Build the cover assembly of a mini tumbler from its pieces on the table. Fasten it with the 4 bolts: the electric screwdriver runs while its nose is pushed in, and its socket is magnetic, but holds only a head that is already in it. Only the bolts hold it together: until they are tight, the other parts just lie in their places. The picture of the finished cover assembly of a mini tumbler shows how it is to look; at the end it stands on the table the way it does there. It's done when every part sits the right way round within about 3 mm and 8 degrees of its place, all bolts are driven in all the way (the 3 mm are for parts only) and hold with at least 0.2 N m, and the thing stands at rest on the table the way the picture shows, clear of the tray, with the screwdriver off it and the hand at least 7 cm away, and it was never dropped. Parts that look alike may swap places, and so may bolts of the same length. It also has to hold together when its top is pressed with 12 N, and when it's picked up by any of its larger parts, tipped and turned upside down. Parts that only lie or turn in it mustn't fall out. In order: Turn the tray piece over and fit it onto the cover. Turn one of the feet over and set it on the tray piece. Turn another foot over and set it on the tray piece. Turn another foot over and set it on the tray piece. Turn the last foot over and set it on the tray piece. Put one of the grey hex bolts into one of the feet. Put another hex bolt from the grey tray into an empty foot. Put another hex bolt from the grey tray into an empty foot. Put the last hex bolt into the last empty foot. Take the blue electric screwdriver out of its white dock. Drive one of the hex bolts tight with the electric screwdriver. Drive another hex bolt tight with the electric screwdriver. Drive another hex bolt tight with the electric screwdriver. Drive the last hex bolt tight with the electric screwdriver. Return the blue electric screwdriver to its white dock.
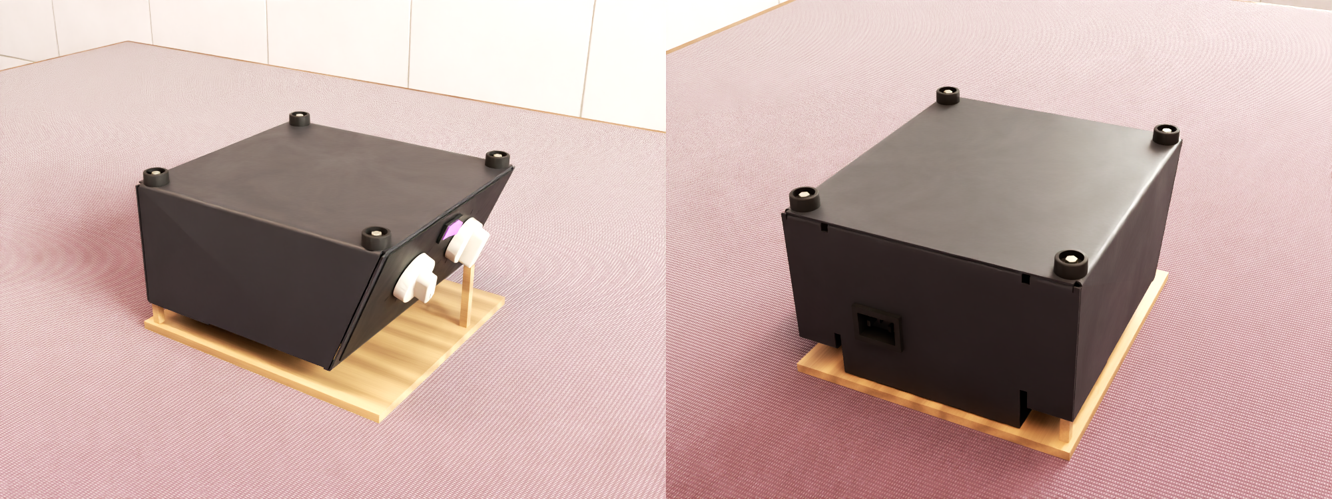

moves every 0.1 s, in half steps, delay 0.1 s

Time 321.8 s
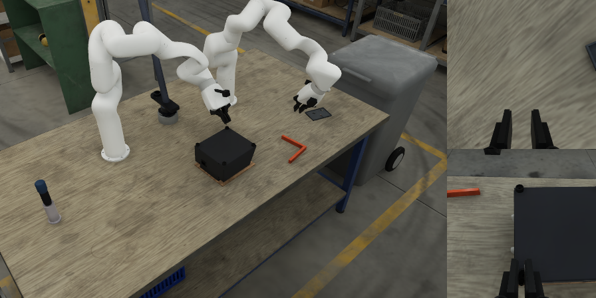C541 R504756595549565442425498434006e398656587 L597774645463589528592532521018e528668654

L570534566528434474500
L571534563526434472500
L565532557524438475500
L559530550521444478500
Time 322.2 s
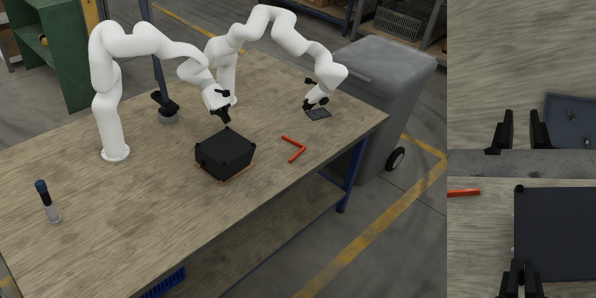C541 R504756595549565442425498434006e398656587 L609780656465589528579512560017e536676648

L546524539516458483500
L533514528511472489500
L516510514507486494500
hold
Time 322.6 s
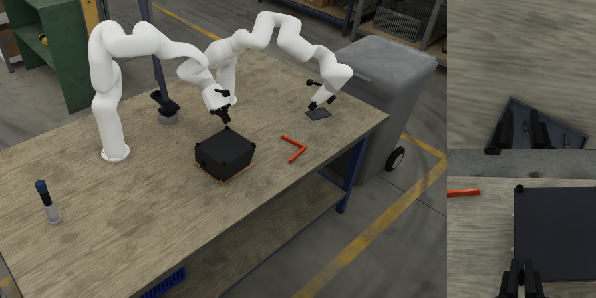C541 R504756595549565442425498434006e398656587 L616784663466590529564499577017e541682646

hold
hold
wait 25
R501500498
R501502496
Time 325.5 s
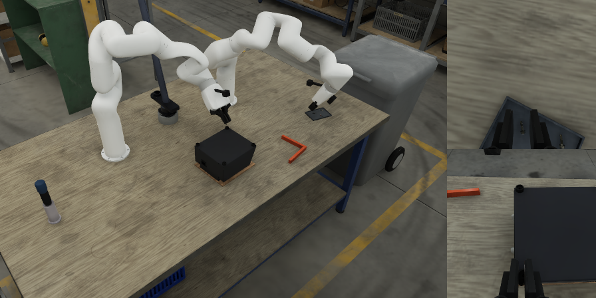C541 R504756595549565442425498434006e398656587 L616784663466590529564499577017e541681645

R504502491
R504502491
R504502493
R501502498
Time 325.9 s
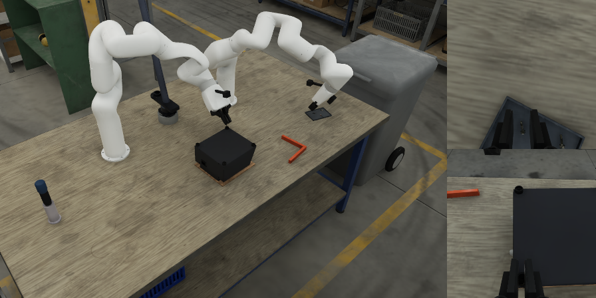C541 R505757593549565442425498434006e399656587 L616784663466590529564499577017e541681646

R501504498
R501504498
R501506498
hold
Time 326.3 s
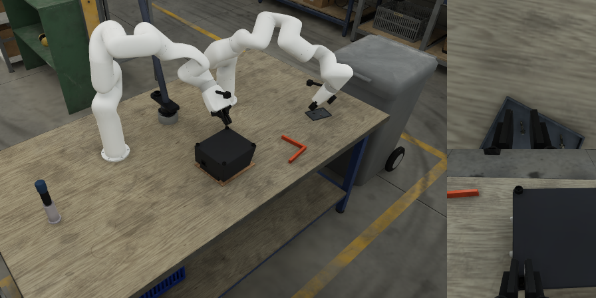C541 R505758593549565442425498434006e400657587 L616784663466590529564499577017e541681646

R500504500
R500504500
R500506500
R501504502
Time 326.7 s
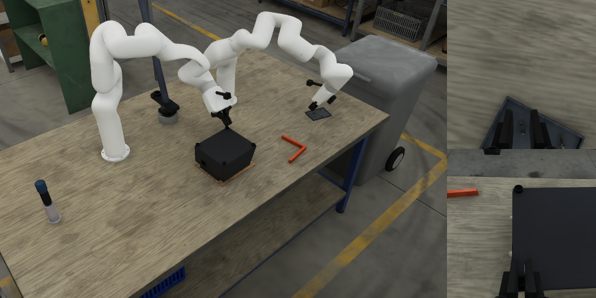C541 R505758593549565442425498434006e400657587 L616784663466590529564499577017e541681646

R501504502
R501502502
R499504502
hold
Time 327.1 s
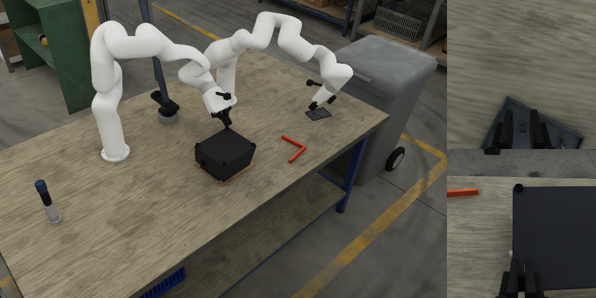C541 R505759593549565442425498434006e401657587 L616784663466590529564499577017e541681646

R499506502
hold
R500502500
hold
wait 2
